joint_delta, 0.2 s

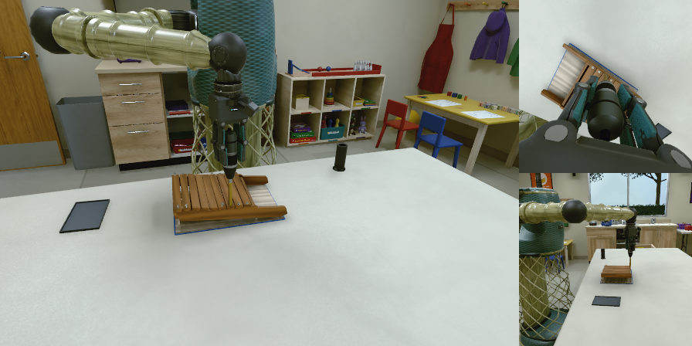R joints 91 29 86 99 90 86 -138, 744 -9 212, 0 0 -100, 47 -88 0, 35. Torso joints 680. Base. Camera 1463 4 517, -89 8 -45, 8 100 2

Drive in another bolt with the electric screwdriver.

R502499501499502503744490 T497 B500500500
